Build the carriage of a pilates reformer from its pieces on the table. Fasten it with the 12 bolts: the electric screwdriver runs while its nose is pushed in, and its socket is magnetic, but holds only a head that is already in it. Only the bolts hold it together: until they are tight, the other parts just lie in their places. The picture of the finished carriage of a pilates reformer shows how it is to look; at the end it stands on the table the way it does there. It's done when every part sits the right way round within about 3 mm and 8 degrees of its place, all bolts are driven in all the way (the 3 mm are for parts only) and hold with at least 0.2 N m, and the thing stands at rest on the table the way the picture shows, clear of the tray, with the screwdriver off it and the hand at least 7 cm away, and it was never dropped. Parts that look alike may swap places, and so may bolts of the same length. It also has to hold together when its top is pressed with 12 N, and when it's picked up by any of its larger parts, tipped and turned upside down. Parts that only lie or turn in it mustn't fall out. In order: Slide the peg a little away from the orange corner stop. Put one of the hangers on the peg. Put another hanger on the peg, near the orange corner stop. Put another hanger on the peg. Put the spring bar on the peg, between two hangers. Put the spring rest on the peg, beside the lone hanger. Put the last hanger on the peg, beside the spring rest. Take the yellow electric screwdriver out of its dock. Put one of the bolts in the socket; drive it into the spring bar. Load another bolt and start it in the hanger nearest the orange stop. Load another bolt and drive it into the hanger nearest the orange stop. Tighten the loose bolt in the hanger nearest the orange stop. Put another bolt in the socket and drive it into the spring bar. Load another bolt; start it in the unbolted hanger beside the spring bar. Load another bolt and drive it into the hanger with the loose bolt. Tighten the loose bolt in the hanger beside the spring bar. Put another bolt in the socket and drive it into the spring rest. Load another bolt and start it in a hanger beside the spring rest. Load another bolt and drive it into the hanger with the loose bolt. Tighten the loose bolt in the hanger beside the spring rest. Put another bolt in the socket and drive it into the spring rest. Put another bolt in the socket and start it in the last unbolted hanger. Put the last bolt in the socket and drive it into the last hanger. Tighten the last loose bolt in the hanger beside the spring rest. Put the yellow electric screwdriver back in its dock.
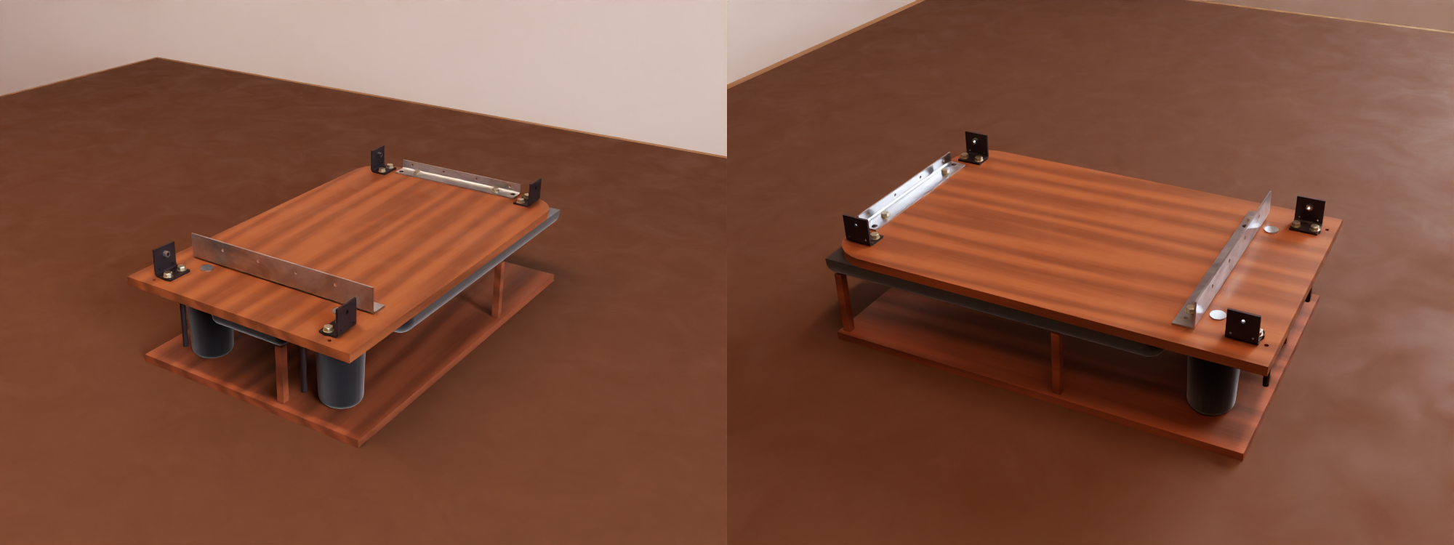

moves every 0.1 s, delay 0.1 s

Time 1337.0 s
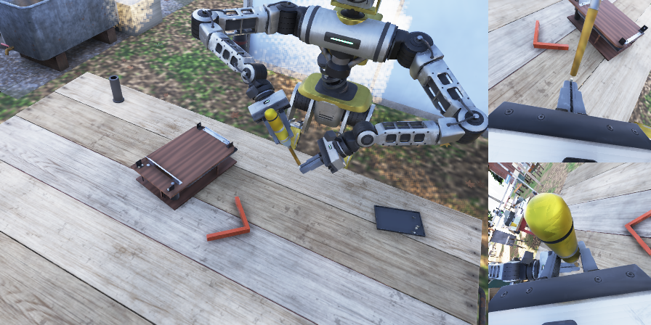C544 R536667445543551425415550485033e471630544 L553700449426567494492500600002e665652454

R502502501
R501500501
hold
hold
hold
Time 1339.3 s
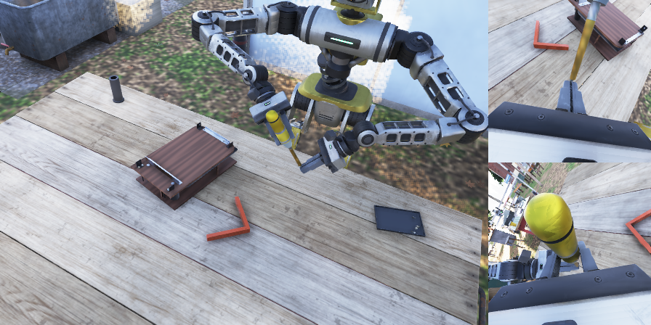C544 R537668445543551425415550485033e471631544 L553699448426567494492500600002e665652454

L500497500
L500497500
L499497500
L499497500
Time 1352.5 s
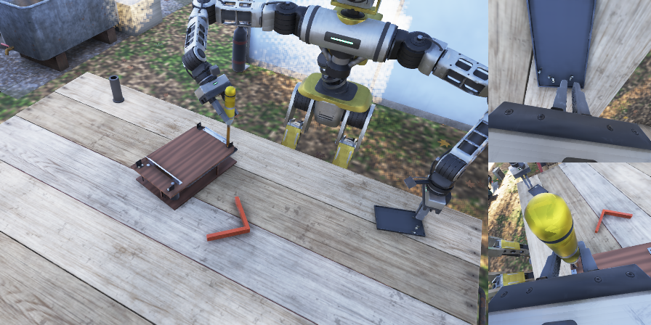C544 R497678484558564449434499425033e468633583 L650725428499600500532500595011e697638473

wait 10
R501500500
R501499500
R500498499
hold
R500498500
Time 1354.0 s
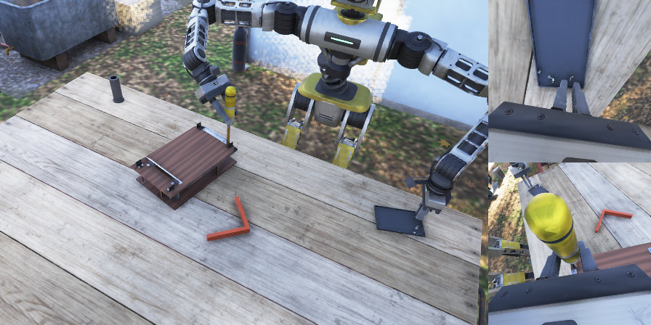C544 R497678483558564449434500425033e468633583 L650725428499600500532500595011e697638473

hold
R500499501
R500500500
R500501500
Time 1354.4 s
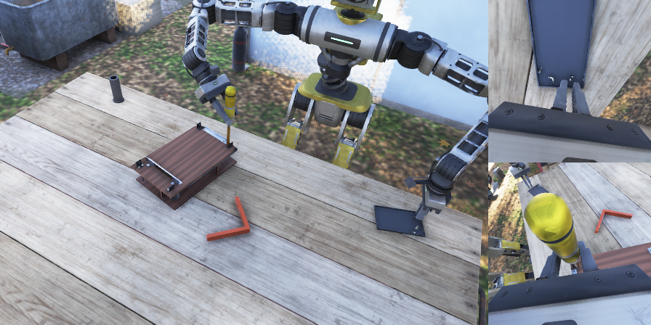C544 R497678484558564449434500425033e468633583 L650725428499600500532500595011e697638473

hold
R499501500
hold
hold
R500502500
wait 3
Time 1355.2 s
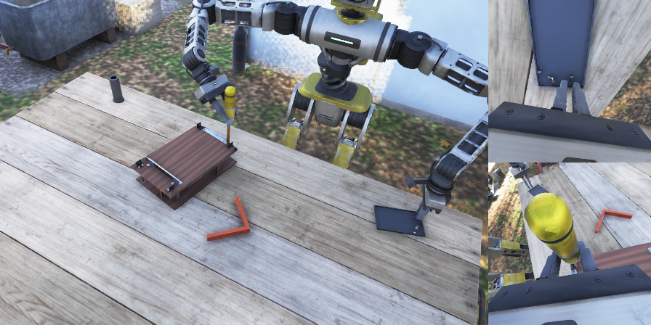C544 R497678484558564449434500425033e468633583 L650725428499600500532500595011e697638473

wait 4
R500500500
R500499501
R500499500
R500498499
hold
hold
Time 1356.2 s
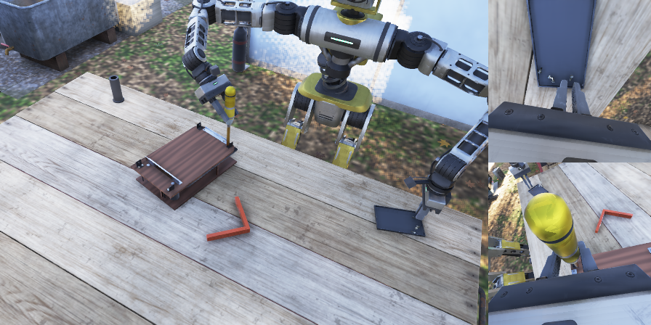C544 R497678483558564449434500425033e468633583 L650725428499600500532500595011e697638473

R500499500
R500500500
hold
R500500500
R500501500
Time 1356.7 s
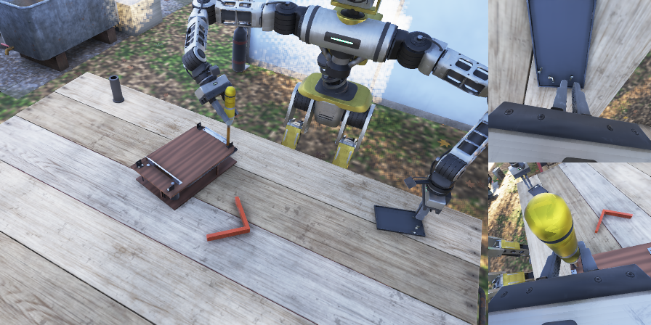C544 R497678483558564449434500425033e468633583 L650725428499600500532500595011e697638473

hold
hold
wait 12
R500500501
R500501501
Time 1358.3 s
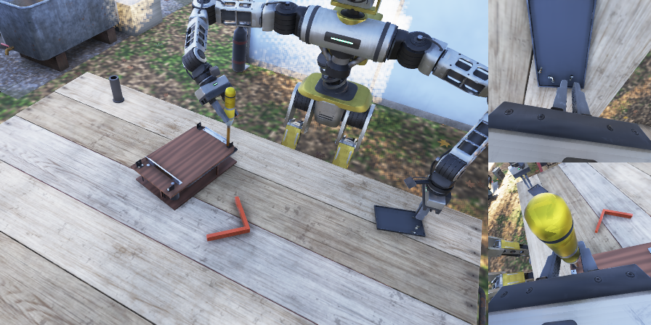C544 R497679483558564449434500425033e468633583 L650725428499600500532500595011e697638473

hold
R500500500
R500501500
hold
hold
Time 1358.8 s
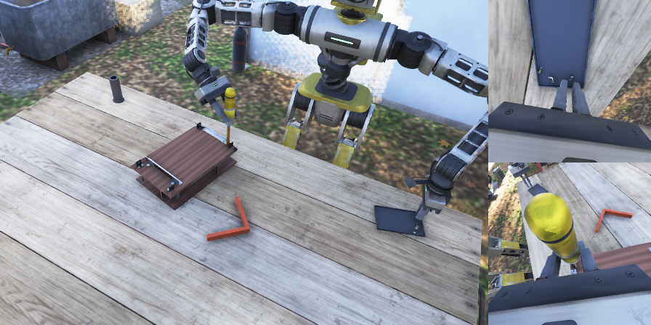C544 R497679483558564449434500425033e468633583 L650725428499600500532500595011e697638473

hold
hold
hold
hold
R500501500
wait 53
R500502500 L499502500500499500500
R500503500 L497506502500496499500
R500504500 L496508502500495499500
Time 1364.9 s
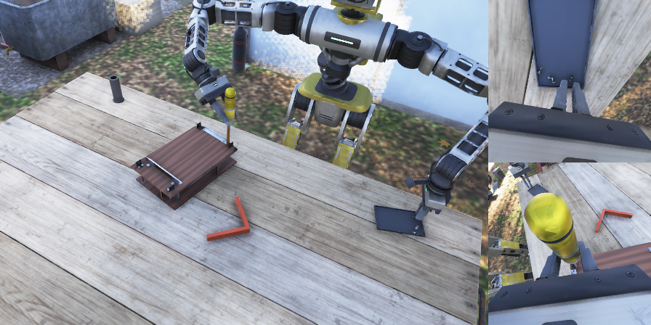C544 R497680483558564449434499425033e468634583 L650726428500600500530500595011e697639472

R500505500 L497507501
R500505500 L499505500500499500500
R501505500 L500504500
R501504500 L500504500
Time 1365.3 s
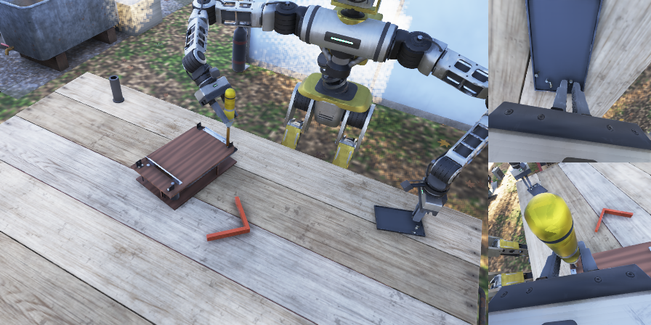C544 R497680484557564449434499425033e468634583 L649729428500600500527500596011e696640471

hold
hold
hold
L500500500500500500496
